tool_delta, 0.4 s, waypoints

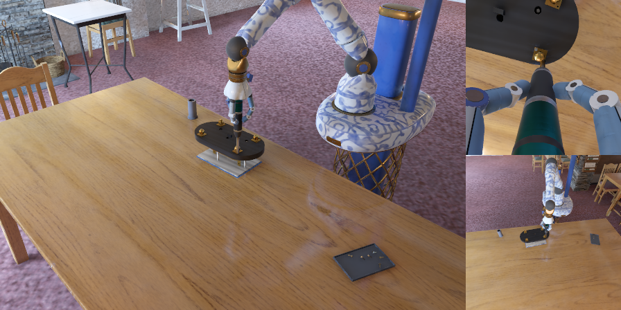R 18 686 1298, 1 100 6, 55 4 -83, 22, tips 0 -23 146, 16 10 146, -13 8 146. Base. Camera 933, 0 54 84, 100 0 0

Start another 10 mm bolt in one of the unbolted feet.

R500500503500500500498t500530483i466478470m535479469
